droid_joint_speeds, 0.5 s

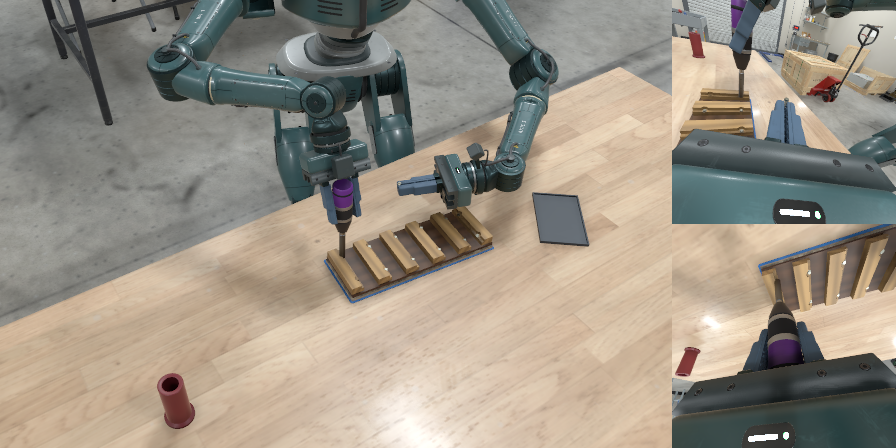R joints 76 35 -77 93 -118 79 -135, 572 -134 144, 40 9 -91, -21 98 0, 36. L joints 44 31 -60 74 -38 60 -97, 482 8 99, -8 -99 -8, -100 8 0, 2. Torso joints 347. Base. Camera 1403 -338 949, -70 16 -70, 22 98 1

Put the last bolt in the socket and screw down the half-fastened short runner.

[0.04, 0.00, 0.02, 0.02, 0.03, 0.05, 0.00, 1.00, 0.00, 0.01, 0.00, 0.01, 0.00, -0.01, 0.00, 0.95, 0.000, 0.000, 0.000, 0.000]
